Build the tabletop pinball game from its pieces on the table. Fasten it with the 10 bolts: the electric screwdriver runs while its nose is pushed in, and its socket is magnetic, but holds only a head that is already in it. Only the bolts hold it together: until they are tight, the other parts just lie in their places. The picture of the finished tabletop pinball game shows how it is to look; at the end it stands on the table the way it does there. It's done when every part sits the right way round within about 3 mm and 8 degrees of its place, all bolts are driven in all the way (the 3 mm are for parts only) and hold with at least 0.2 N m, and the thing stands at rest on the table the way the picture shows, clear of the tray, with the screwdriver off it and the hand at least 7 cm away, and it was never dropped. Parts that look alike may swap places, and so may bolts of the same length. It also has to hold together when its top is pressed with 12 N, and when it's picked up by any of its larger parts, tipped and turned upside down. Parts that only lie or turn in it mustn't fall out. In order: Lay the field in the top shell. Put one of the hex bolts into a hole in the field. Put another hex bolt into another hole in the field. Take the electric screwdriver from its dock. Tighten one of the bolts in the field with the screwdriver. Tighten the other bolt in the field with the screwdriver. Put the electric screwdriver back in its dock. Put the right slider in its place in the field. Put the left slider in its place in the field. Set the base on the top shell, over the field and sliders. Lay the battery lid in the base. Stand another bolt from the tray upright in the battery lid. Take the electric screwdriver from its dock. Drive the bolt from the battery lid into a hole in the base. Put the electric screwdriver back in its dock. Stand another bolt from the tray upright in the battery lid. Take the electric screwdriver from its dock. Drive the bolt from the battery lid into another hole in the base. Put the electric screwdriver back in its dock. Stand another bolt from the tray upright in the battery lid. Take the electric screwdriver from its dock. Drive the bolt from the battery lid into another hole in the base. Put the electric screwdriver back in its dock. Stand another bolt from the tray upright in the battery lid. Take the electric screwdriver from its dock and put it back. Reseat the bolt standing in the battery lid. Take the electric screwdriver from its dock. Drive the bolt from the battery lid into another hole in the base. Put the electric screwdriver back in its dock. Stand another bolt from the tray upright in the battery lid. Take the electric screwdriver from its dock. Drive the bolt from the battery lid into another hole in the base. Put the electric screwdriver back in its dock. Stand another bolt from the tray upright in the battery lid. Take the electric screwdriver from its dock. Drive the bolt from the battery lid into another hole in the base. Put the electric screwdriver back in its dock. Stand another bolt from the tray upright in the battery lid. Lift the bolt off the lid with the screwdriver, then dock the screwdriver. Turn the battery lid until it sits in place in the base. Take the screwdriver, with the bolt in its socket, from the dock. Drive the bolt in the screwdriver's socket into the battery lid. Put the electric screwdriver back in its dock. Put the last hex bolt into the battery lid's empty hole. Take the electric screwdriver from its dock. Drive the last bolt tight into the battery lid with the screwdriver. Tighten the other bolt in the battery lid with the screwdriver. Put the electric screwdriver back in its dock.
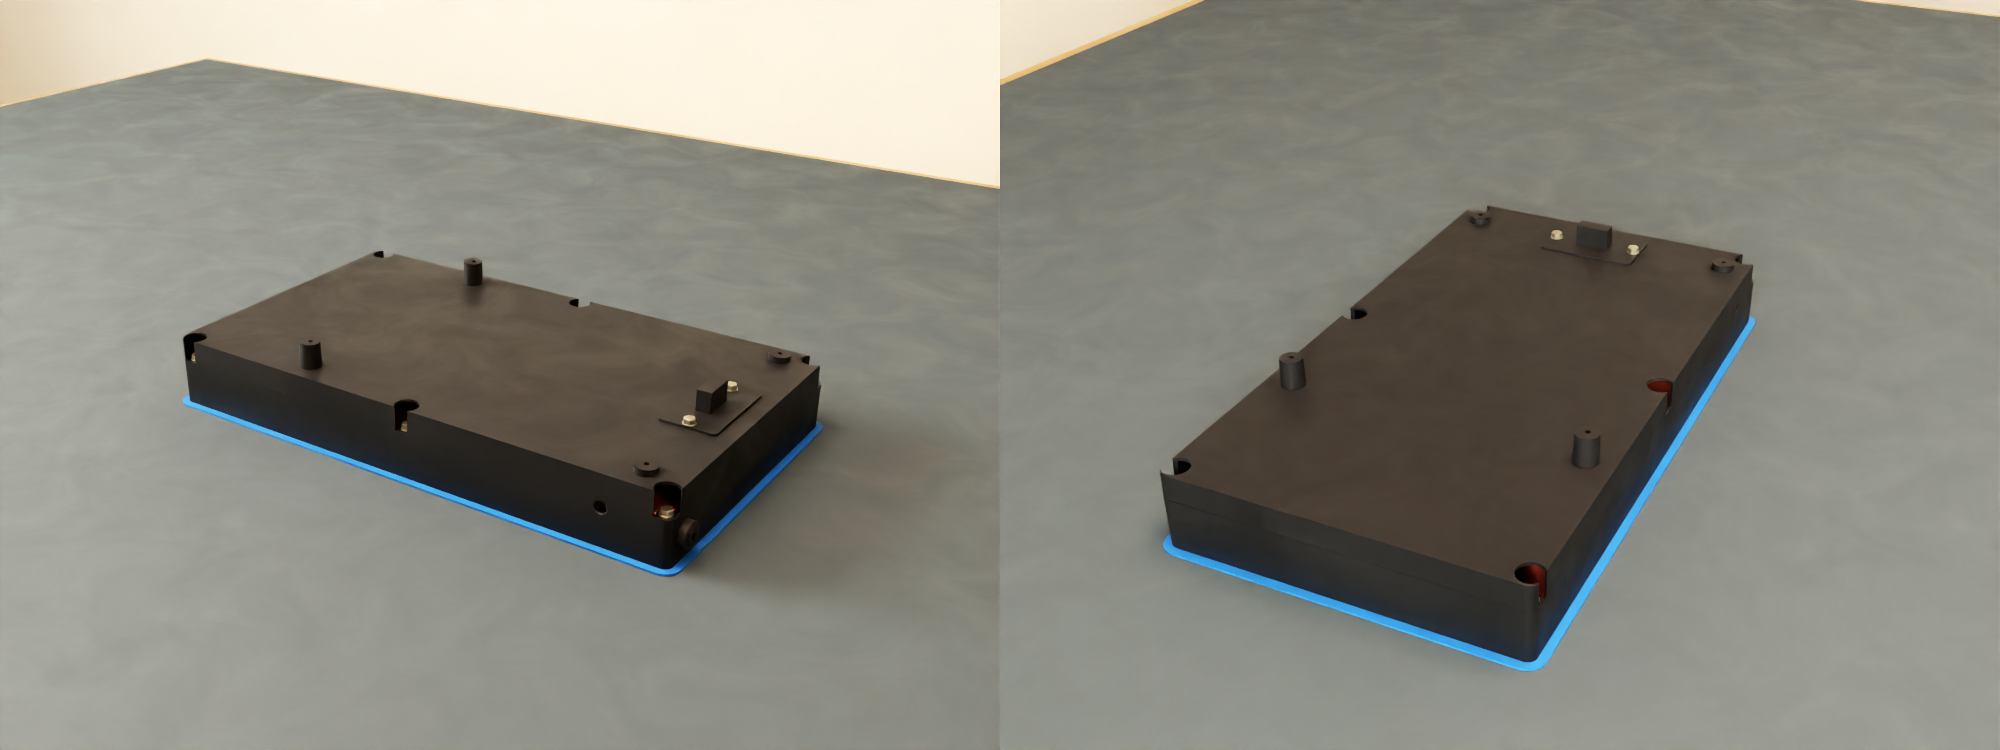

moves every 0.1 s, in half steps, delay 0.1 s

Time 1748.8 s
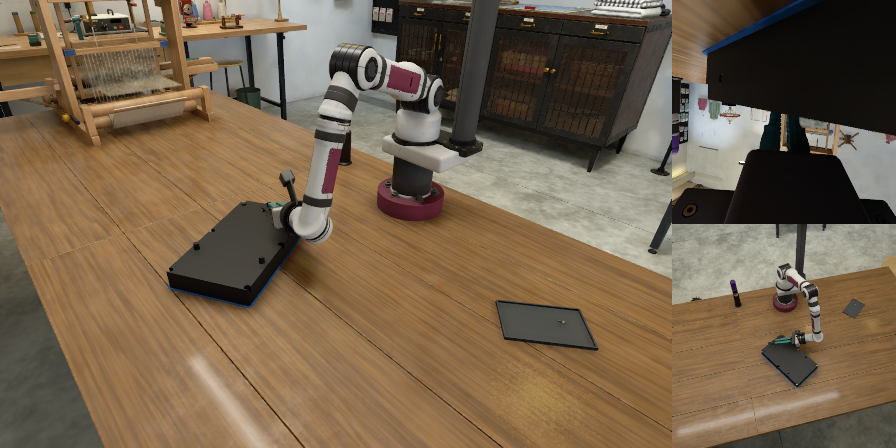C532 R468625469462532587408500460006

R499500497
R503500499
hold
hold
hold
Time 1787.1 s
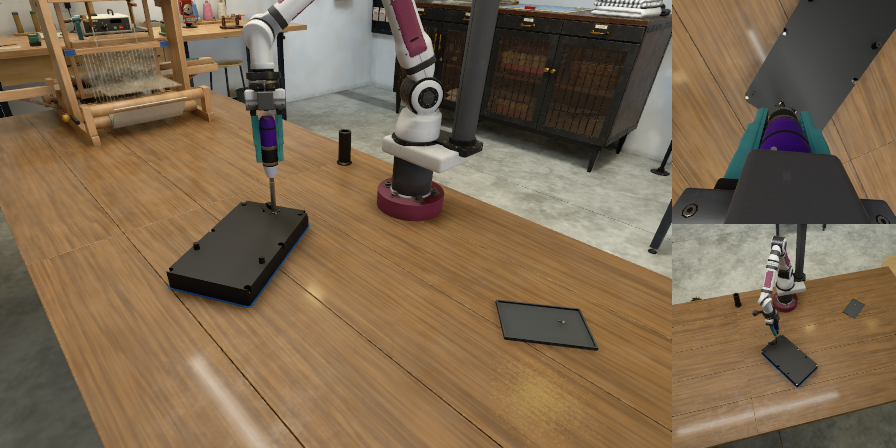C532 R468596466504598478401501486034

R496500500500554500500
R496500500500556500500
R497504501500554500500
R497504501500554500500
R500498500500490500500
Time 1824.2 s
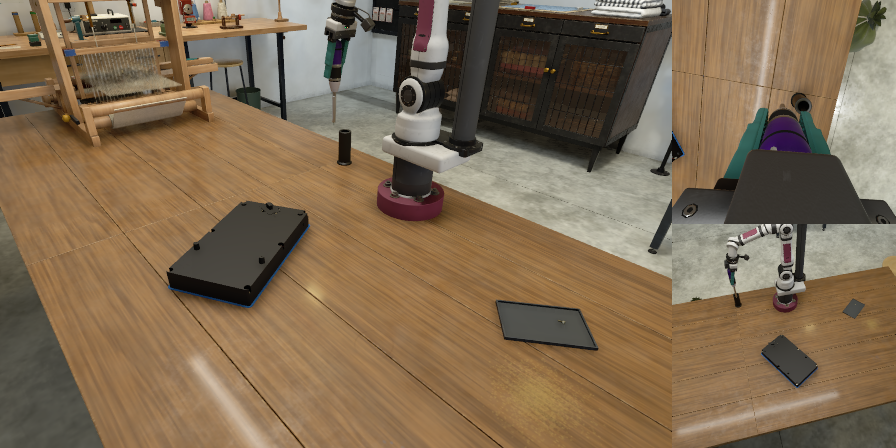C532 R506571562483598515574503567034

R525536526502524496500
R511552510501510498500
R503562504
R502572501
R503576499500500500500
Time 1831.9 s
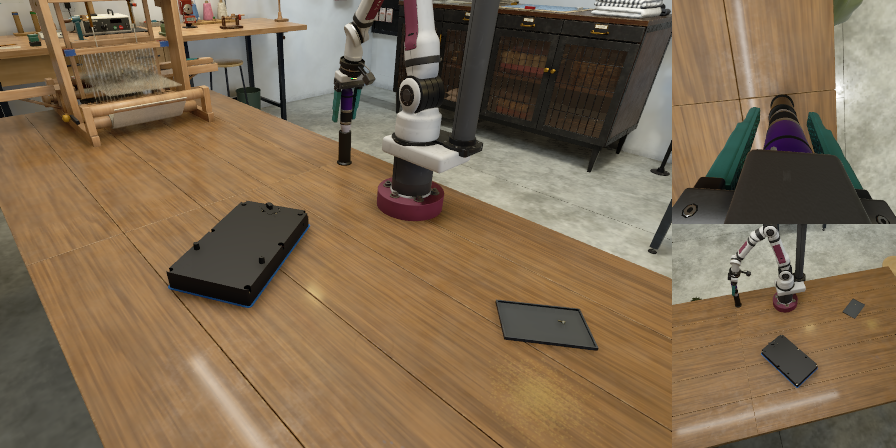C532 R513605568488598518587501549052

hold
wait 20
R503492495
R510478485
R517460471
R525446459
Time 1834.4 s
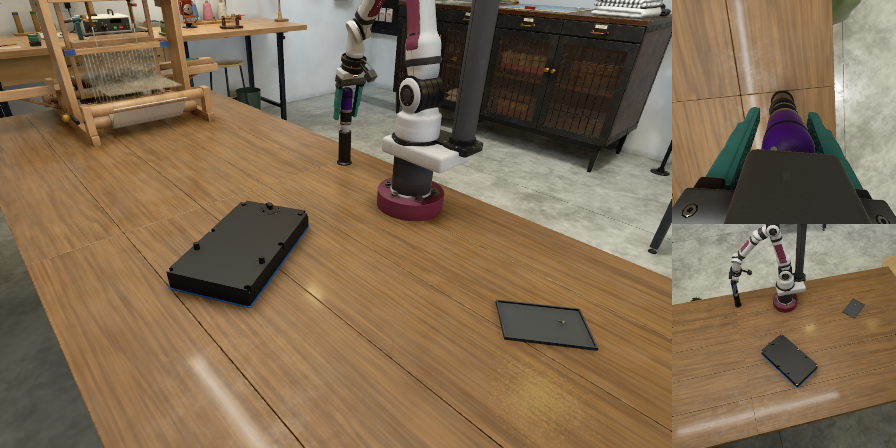C532 R514601566488598519587501549052

R519446445498494499500
R505456433497484496478
R480476425496472495500
R453496420494460495500
R440510415492454494500
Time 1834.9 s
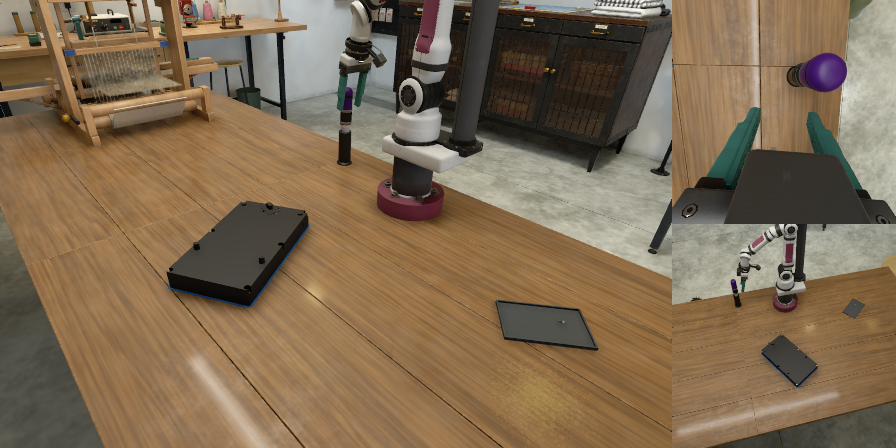C532 R514590549488598516578499562044

R438514414493452496500
R442516412493450496500
R445516409493450496500
R445514409493452496500
R444514413493452496500
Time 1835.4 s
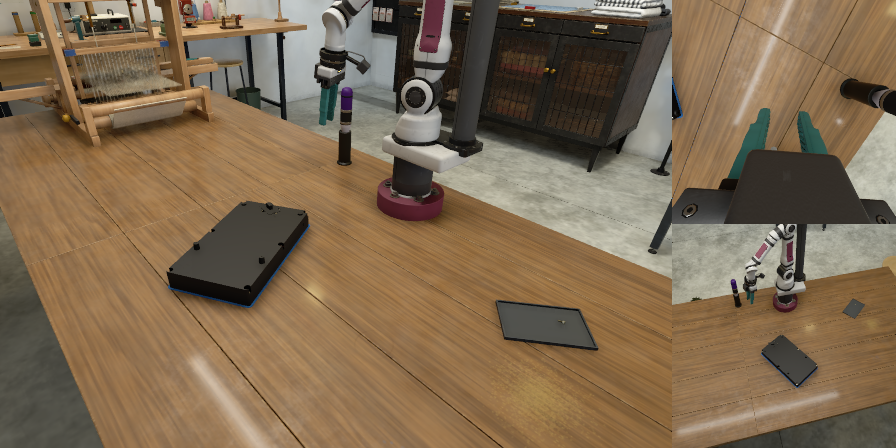C532 R498594526489599508543498590030

R443518414493452496500
R445522415496452495500
R447526414496452495500
R449528415496452495500
R449532415496452495500
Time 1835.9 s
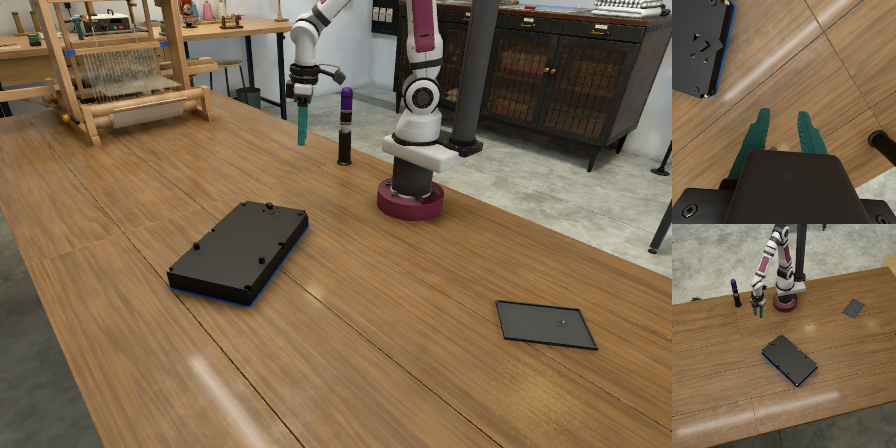C532 R483600504494600502500498600030

R450538414496454495500
R453540415497454496500
R456538419497454496500
R459542423497456496500
R462546429497462496500
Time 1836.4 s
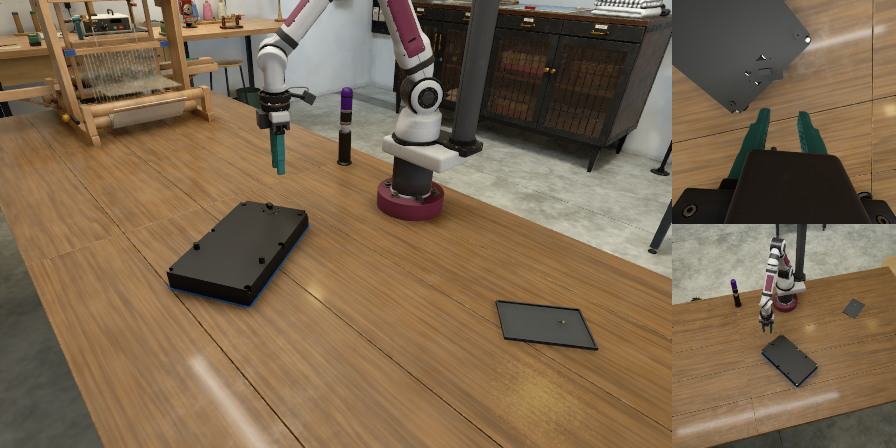C532 R470610482500600500459499591030

R471544451498474499500
R487538478497488501500
R495526493
hold
R500502500499498502500
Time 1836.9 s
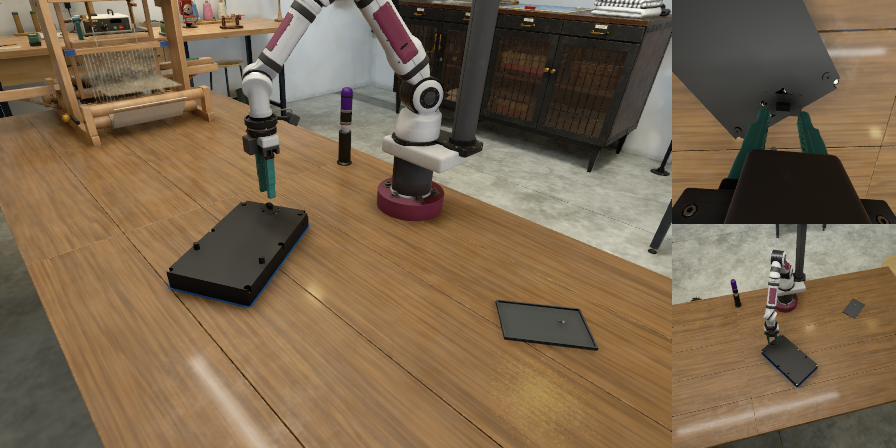C532 R465619473501600500445501584030

R500500500
hold
hold
hold
hold
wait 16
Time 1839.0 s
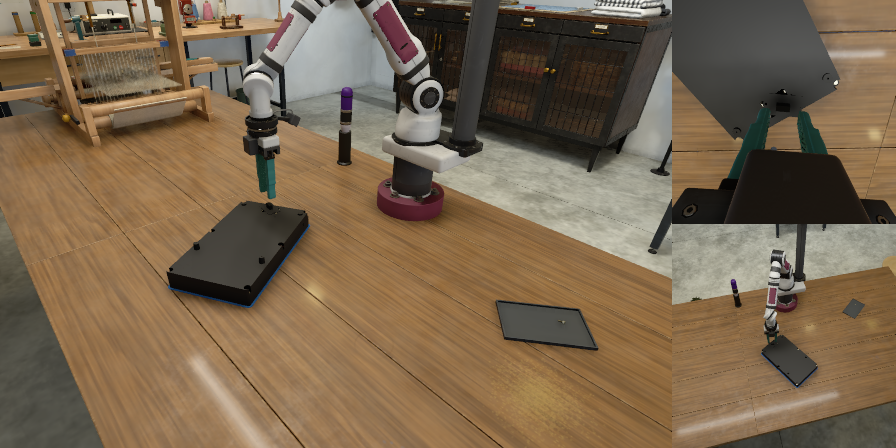C532 R465619473501600500444501583030

hold
hold
hold
hold
hold
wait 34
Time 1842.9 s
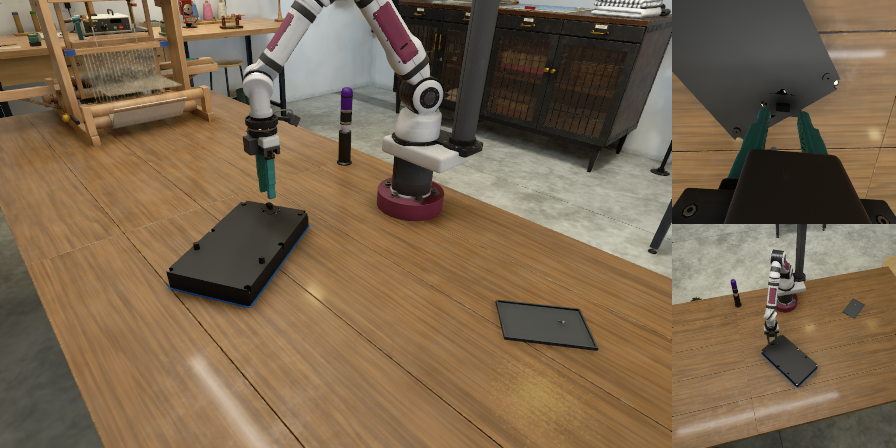C532 R465619473501600500444501583030

hold
hold
hold
hold
hold
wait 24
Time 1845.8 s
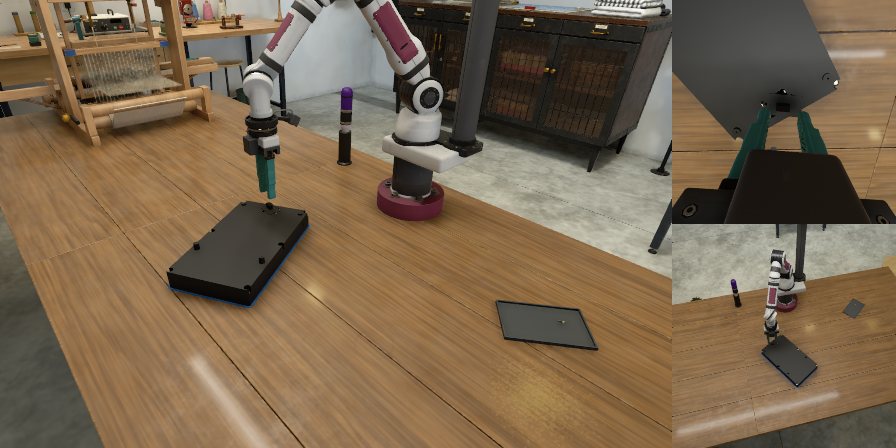C532 R465619473501600500444501583030

hold
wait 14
R500502500
R503514499
R504528500
R504532500
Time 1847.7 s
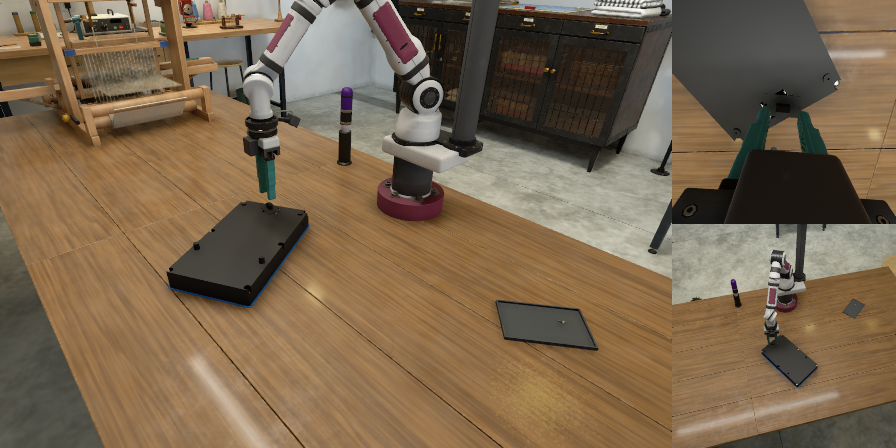C532 R465621473501600500444501583030

R502530501
R502522501
R500514500
hold
R500502500
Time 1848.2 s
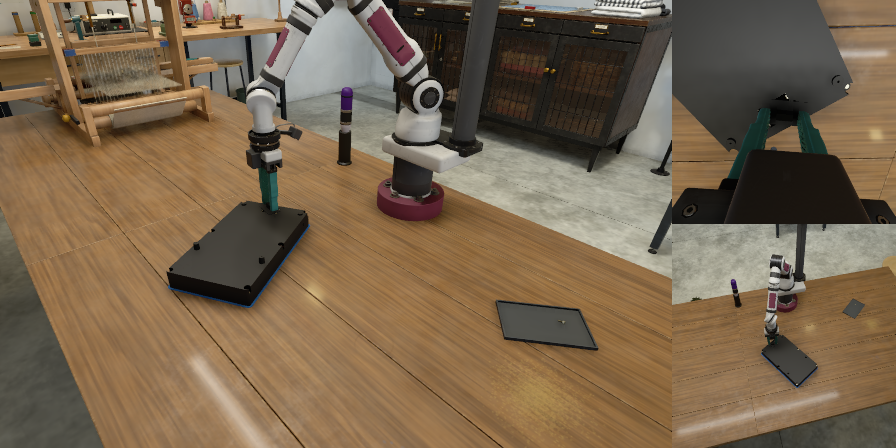C532 R466628473501600500444501583030

hold
hold
R500500500500502500470
hold
hold
hold
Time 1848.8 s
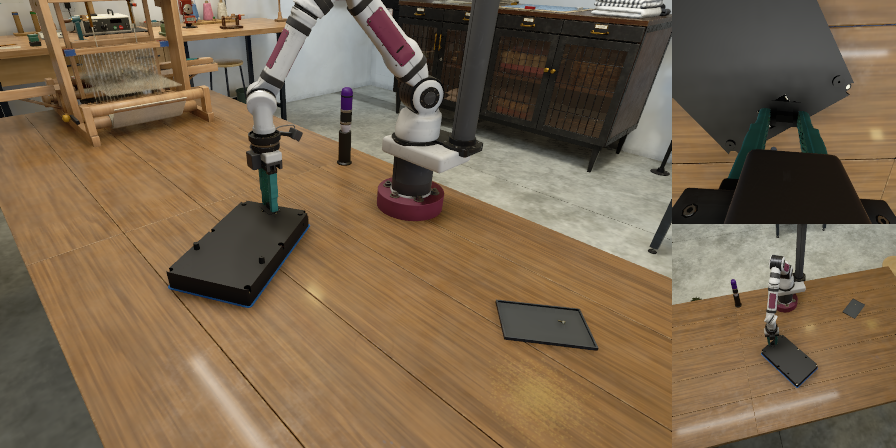C532 R466628473501600500445501583024

hold
hold
hold
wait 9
R500498500500498500500
R500490500500496500500
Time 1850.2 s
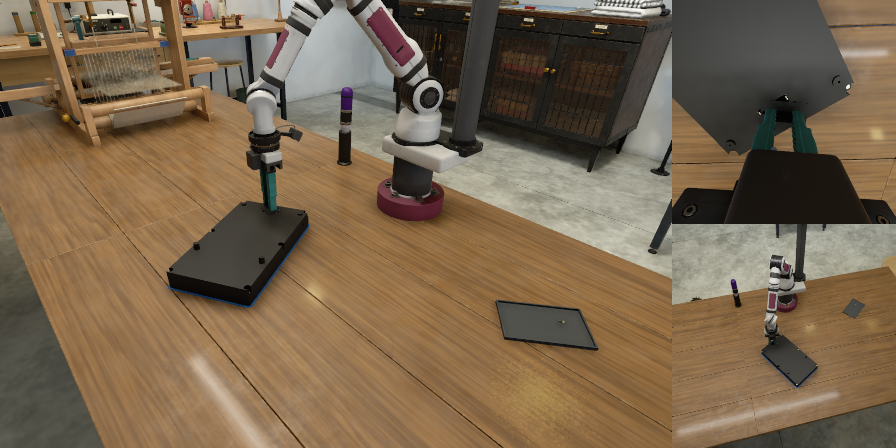C532 R466628473501600500445501584017

R501484498500490500500
R499488497500476500500
R499496497500462500500
R502498496500452500500
R502498496500448500500
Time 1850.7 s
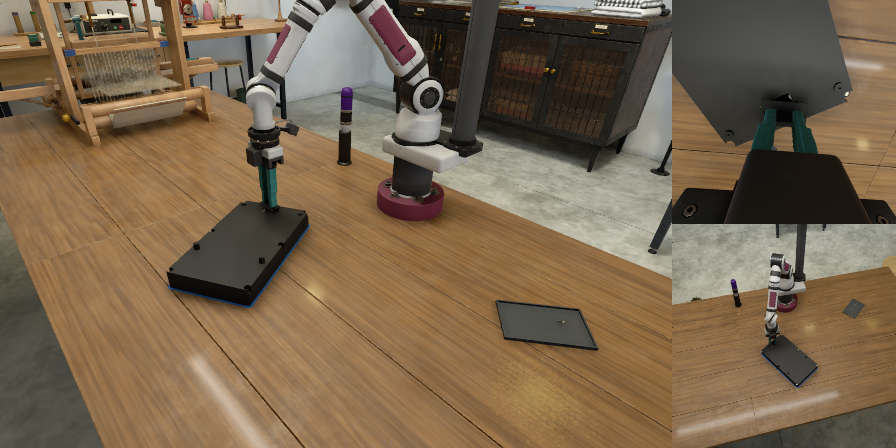C532 R466626473501600500431501572017

R500500496500450500500
R500500496500456500500
R501500498500466500500
R503500499500478500500
R501500498500490500500
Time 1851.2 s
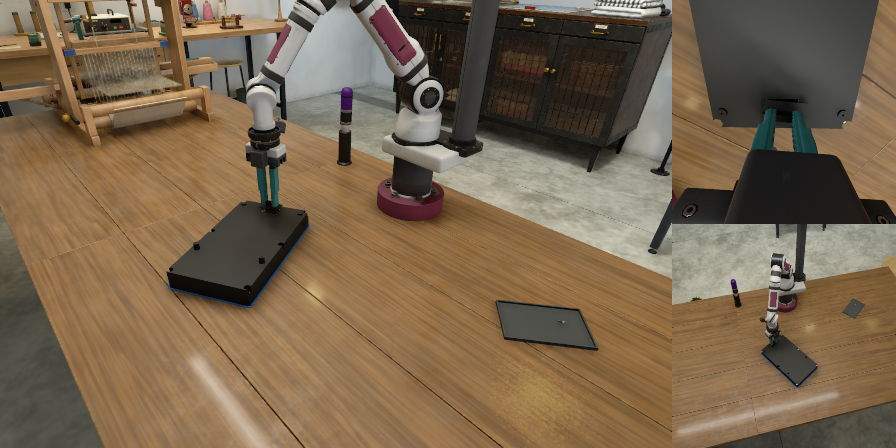C532 R466625472501600500407501537017

hold
hold
R500500500500500500500
hold
hold
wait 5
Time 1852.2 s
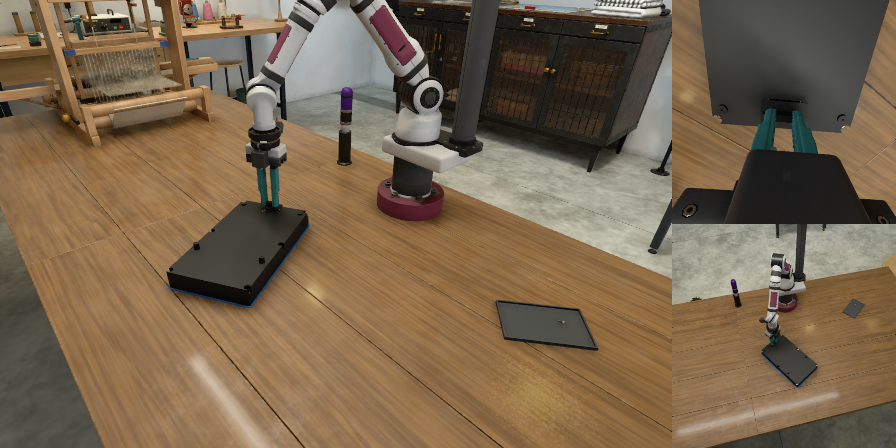C532 R466625471501600500405501532017

hold
hold
hold
hold
hold
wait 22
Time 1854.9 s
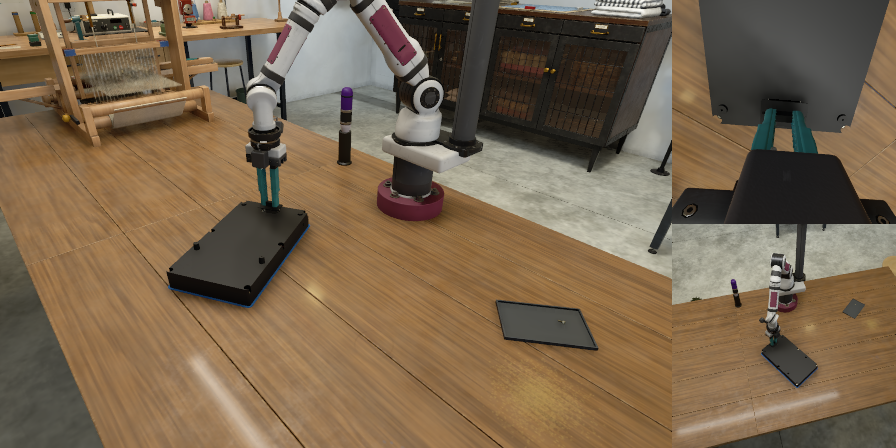C532 R466625471501600500405501532017

hold
hold
hold
hold
hold
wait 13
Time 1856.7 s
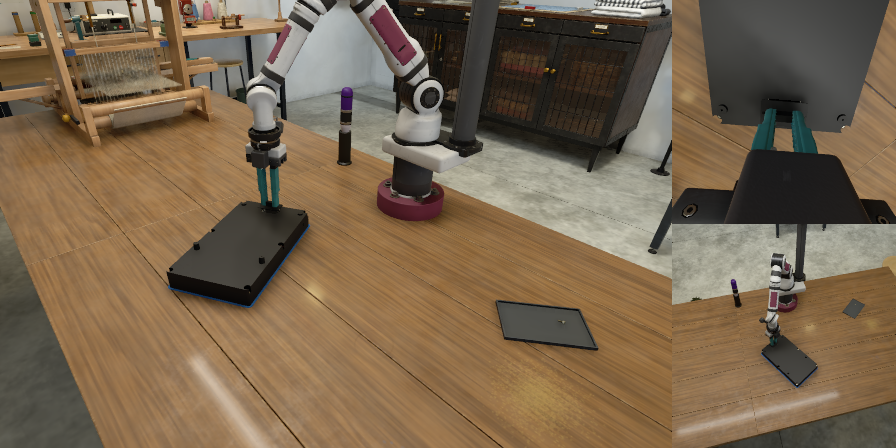C532 R466625471501600500405501532017

hold
hold
hold
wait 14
R499506502
R499512502
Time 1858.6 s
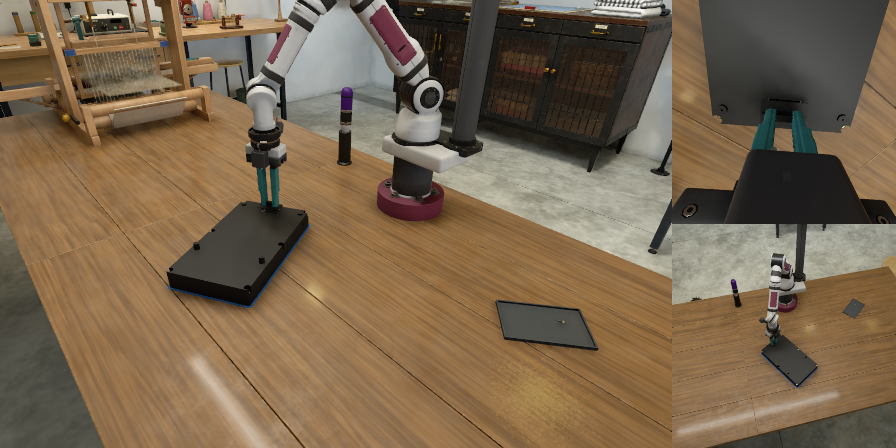C532 R466626471501600500405501532017

R500512500
R501510498
R501506498
R500502500499500502515
R500500500500500500512
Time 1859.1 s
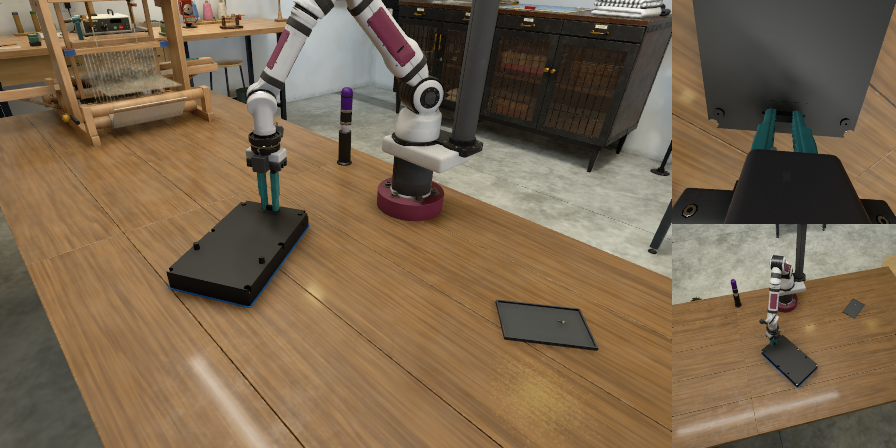C532 R466628471501600500405501532017

hold
hold
hold
hold
hold
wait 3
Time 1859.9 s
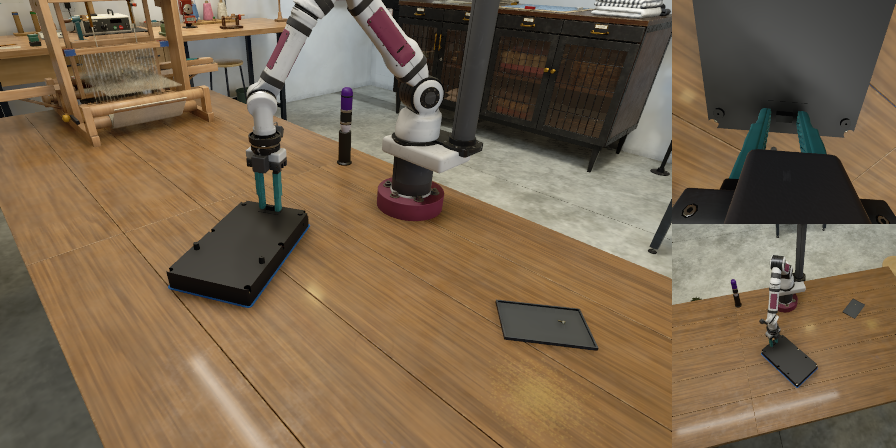C532 R466628471501600500405501532029

hold
hold
hold
hold
hold
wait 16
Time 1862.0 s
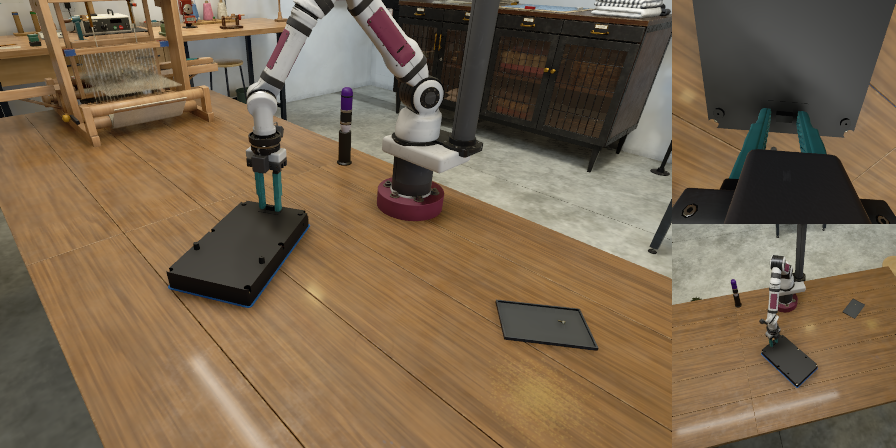C532 R466628471501600500405501532029

hold
hold
hold
hold
hold
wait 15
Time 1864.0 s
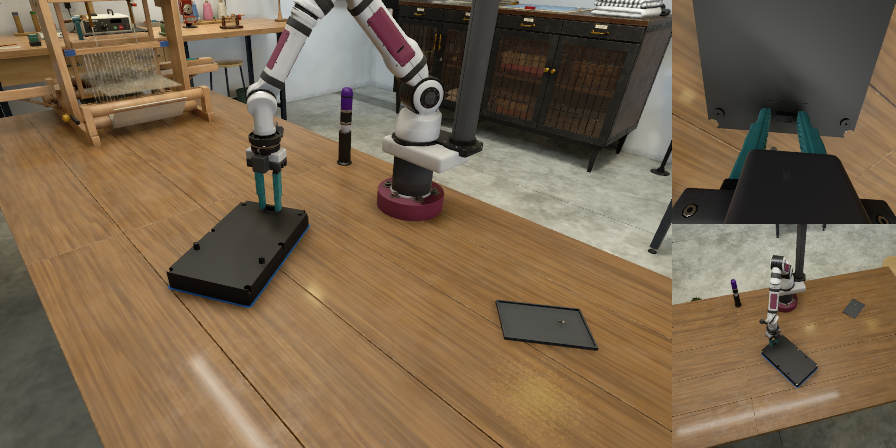C532 R466628471501600500405501532029

hold
hold
hold
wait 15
R500494500
R500480500
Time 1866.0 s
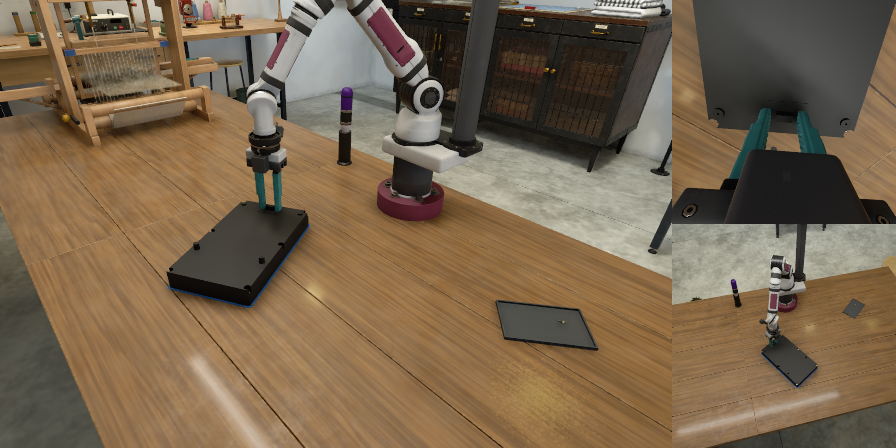C532 R466628471501600500405501532029

R503464513499510502500
R509456539499528502500
R516454560499546502527
R524454575498558504500
R530456581498562504500
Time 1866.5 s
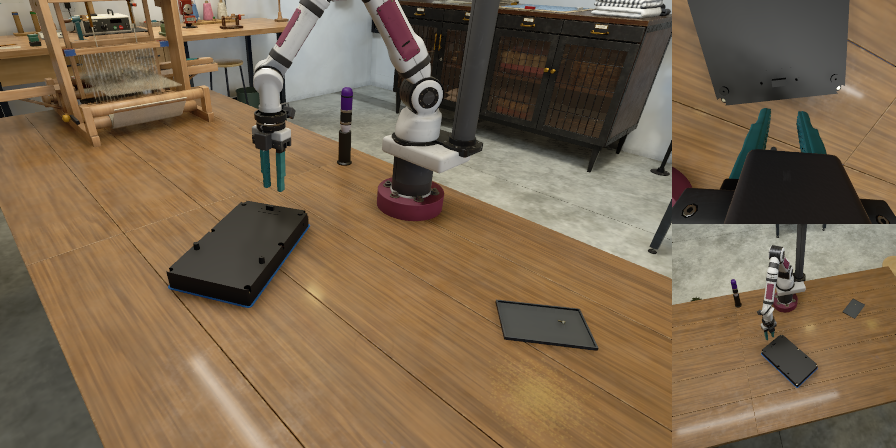C532 R469617481498600498417500555029

R532458582498562504500
R538460580499560502500
R546464577501560503500
R549466575501560503500
R552466574501560503500
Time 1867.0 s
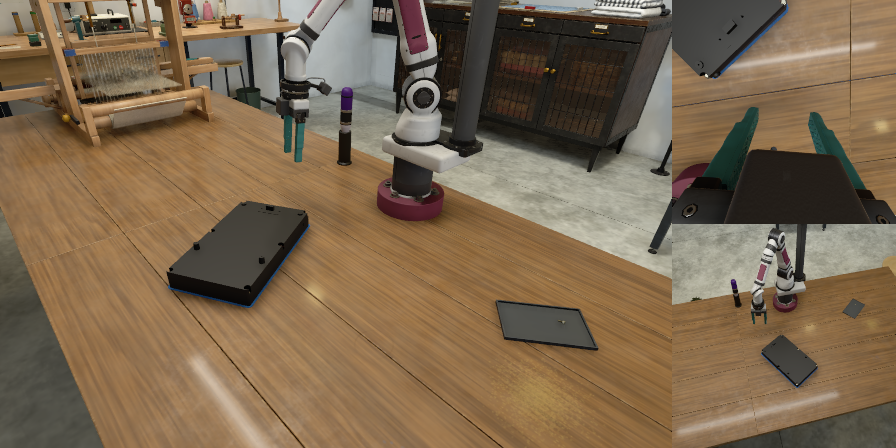C532 R480606503492600498460499592056

R554464575501562503500
R554466575503562504500
R554468575503562504500
R555470577503564504500
R557472581504564502500
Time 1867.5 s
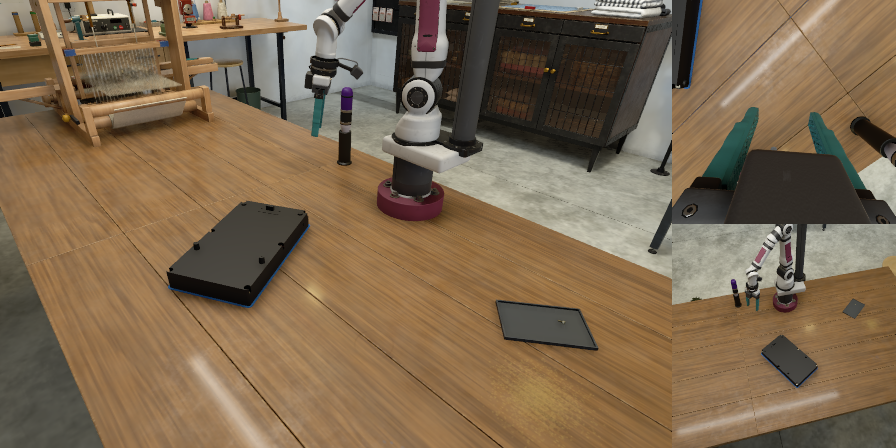C532 R494597523487599502516500599056

R559476582504564502500
R557480581504562502500
R554480584505560503500
R551482585505558503500
R547488580504554502500
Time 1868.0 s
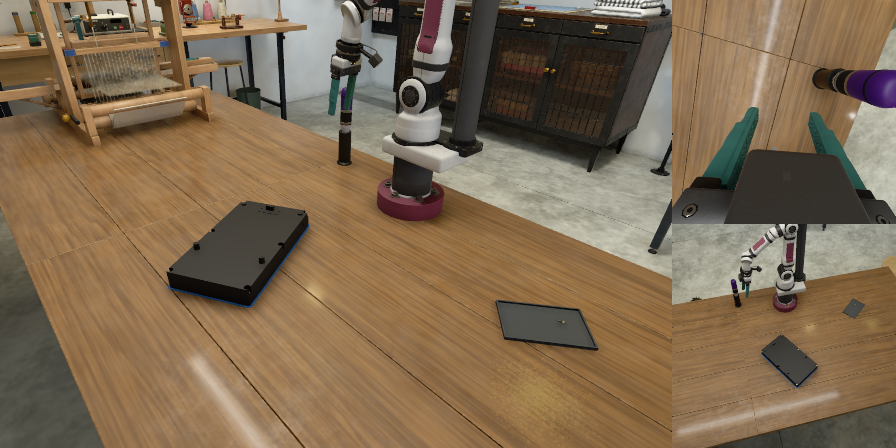C532 R510590544486598511568501574056

R540494567504544500500
R530496551504532500500
R519496532504520500500
hold
R503500504
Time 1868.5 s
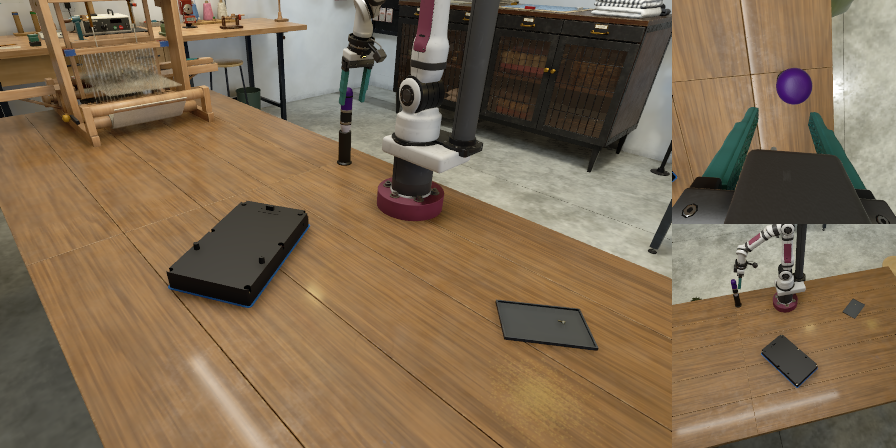C532 R518589558488598517587502549056

hold
hold
hold
hold
hold
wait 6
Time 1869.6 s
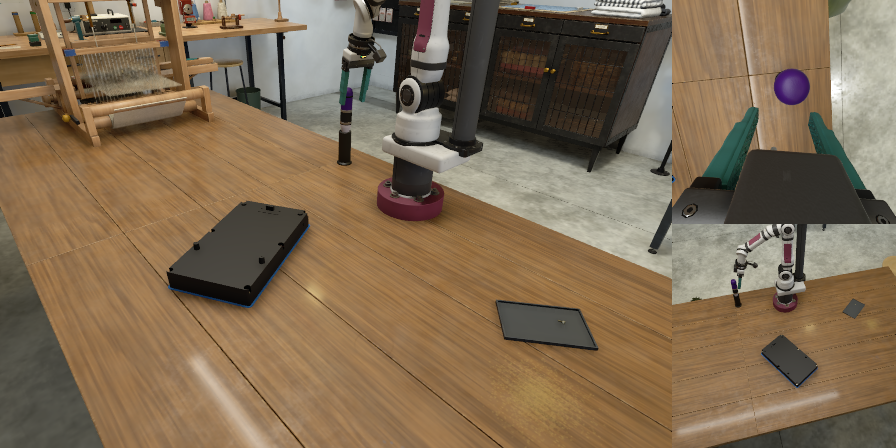C532 R518589558489598518587501549056

hold
hold
hold
hold
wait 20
R499502502
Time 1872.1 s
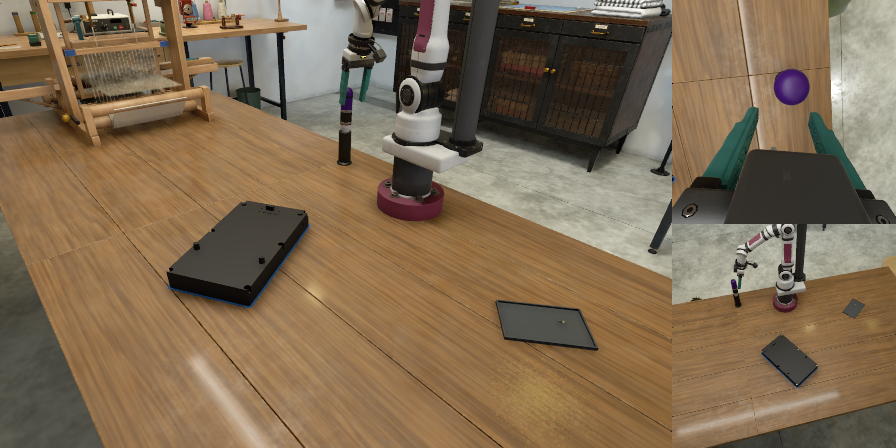C532 R518589558489598518587501549056

R495510511
R490522520
R484536528
R480546530500500500500
R484544528
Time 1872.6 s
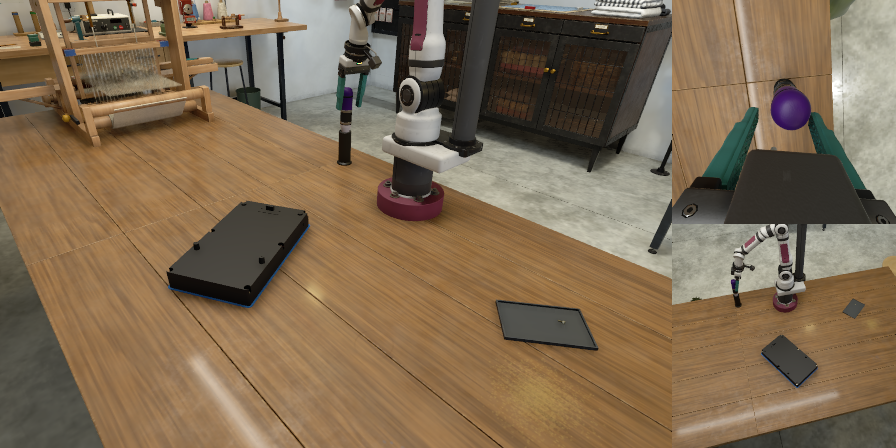C532 R516595563489598517587501549056

R489540521
R492536516
R495530513
R498516508
hold
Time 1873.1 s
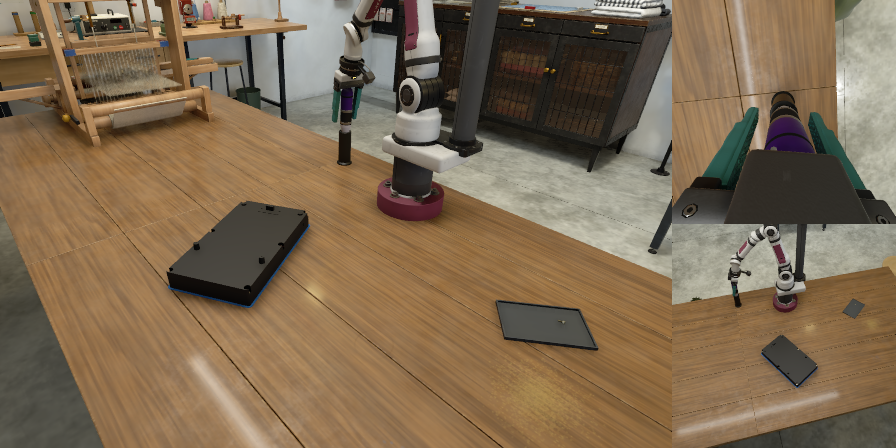C532 R513605567489598517587501549056

hold
R500500500
R500500500500500500460
R500500500500500500460
R500500500500500500460
R500500500500500500462
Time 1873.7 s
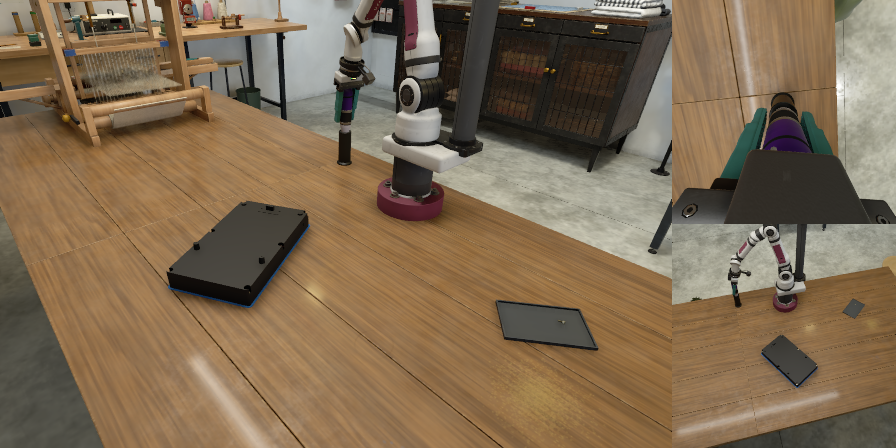C532 R513605568489598517587501549035

hold
hold
hold
hold
hold
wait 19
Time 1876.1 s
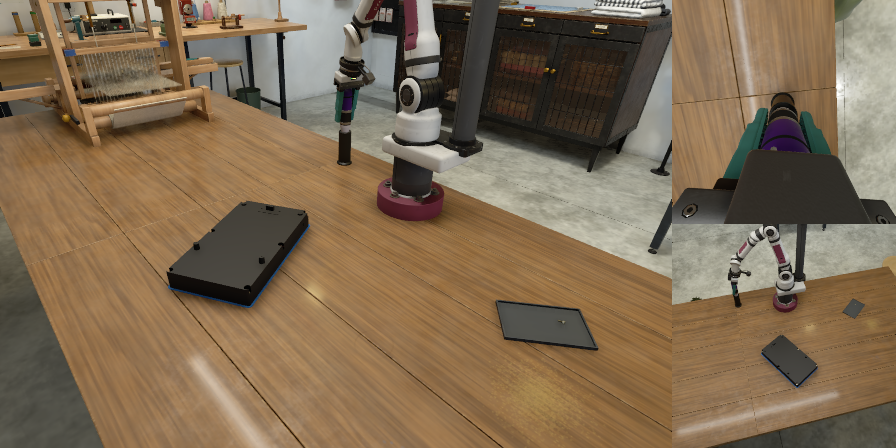C532 R513605568489598517587501549035

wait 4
R500498500
R500486500
R499468502
R498444504
R498428504
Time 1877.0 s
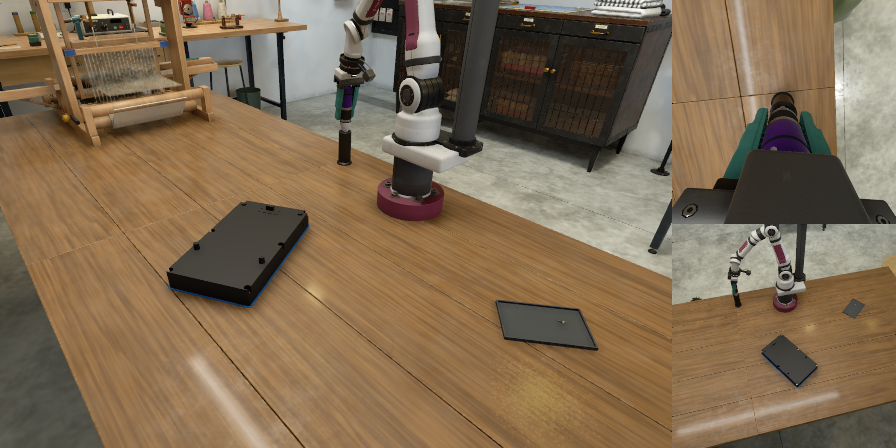C532 R513602568489598517587501549035

R498420504
R500418504
R500424504
R499430502
R494438495500494500500
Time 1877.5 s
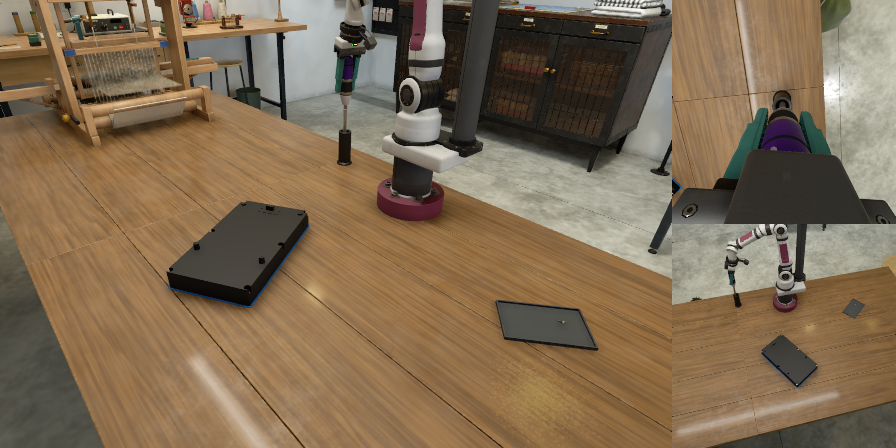C532 R513581568489598517587501549035

R483450485500484500500
R461476466500466500500
R437500447500448500500
R428510434500438500500
R430510426499436502500
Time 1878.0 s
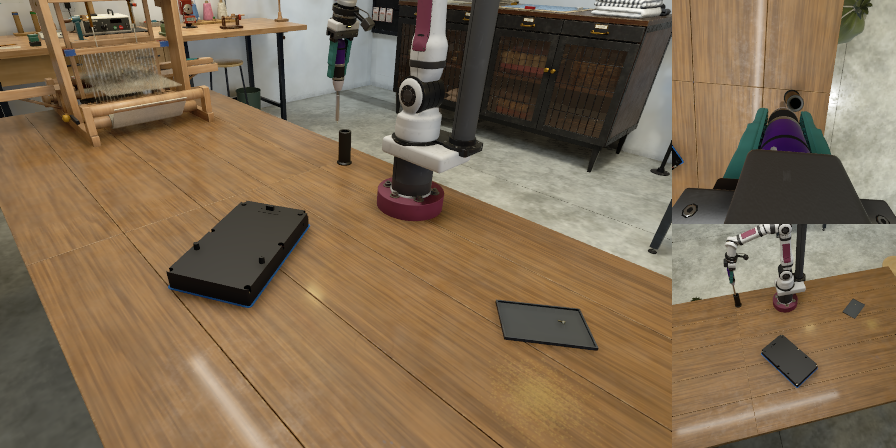C532 R505572561486598515573500569035

R434506423497436501500
R436506422497438501500
R439508417497438501500
R444512413497438501500
R448512413497438501500
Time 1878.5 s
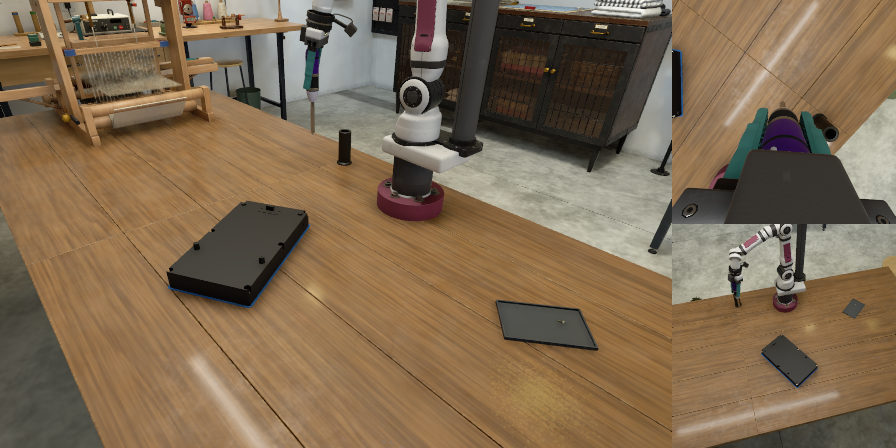C532 R486575541481598504523500597035

R452512415499440502500
R453512413499440502500
R454510406497440501500
R458510402497440501500
R463512400497442501500
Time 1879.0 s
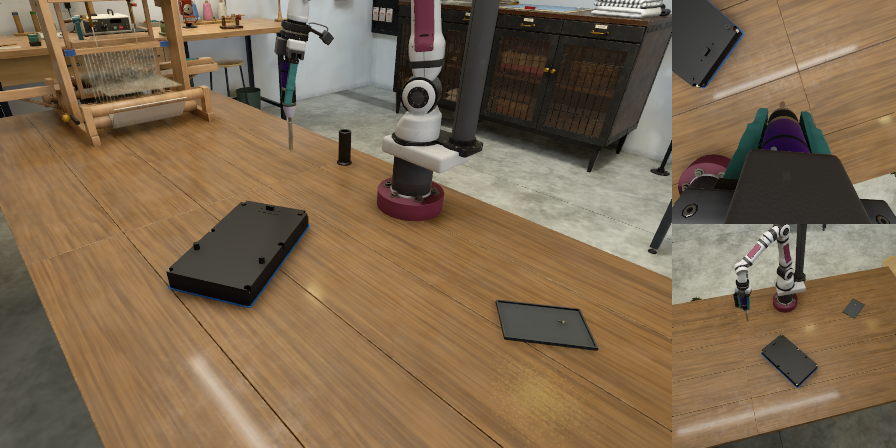C532 R472578517482598494467500594035

R470514401497442501500
R474512401497440501500
R477508400498440499500
R479506401498442499500
R483510406497444501500
